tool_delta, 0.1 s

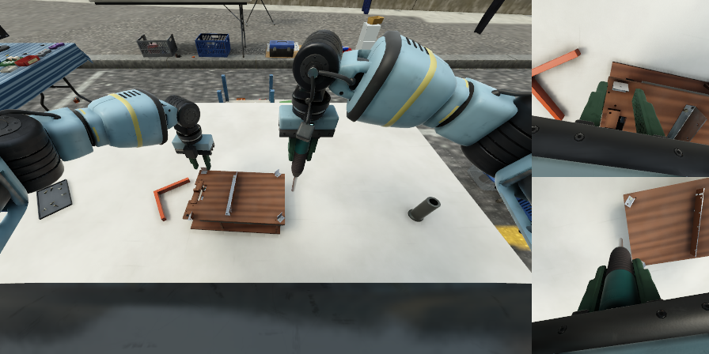R 83 331 330, 0 100 -1, -100 0 0, 32. L -223 496 443, 0 100 -3, 100 0 -7, 34. Base. Camera 609, 0 78 62, 100 0 0

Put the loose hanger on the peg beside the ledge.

R500500499500500500468 L499500478500500500500
